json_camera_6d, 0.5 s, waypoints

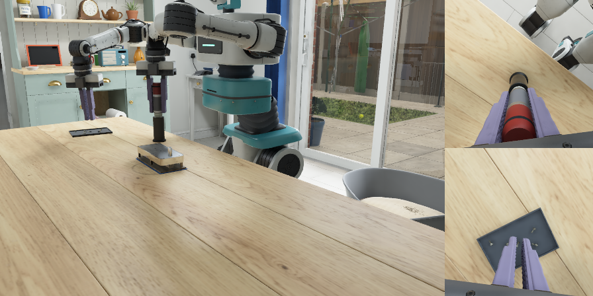R -512 -120 1586, 3 94 34, 99 1 -13, 10. L -225 -136 1436, 0 97 25, 99 4 -14, 32. Base. Camera 1112, 0 -97 -26
{"right": {"position": [-0.512, -0.120, 1.586], "rotation": [0.122, -0.339, 0.933, 0.992, 0.011, -0.126], "gripper": 0.010}, "left": {"position": [-0.225, -0.136, 1.436], "rotation": [0.146, -0.252, 0.957, 0.989, 0.036, -0.141], "gripper": 0.032}, "base": [0.000, 0.000, 0.000]}

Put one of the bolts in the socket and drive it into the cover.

{"right": {"position": [-0.507, -0.098, 1.589], "rotation": [0.464, -0.356, 0.811, 0.883, 0.112, -0.456], "gripper": 0.010}, "left": {"position": [-0.225, -0.136, 1.436], "rotation": [0.146, -0.252, 0.957, 0.989, 0.036, -0.141], "gripper": 0.000}, "base": [0.000, 0.000, 0.000]}
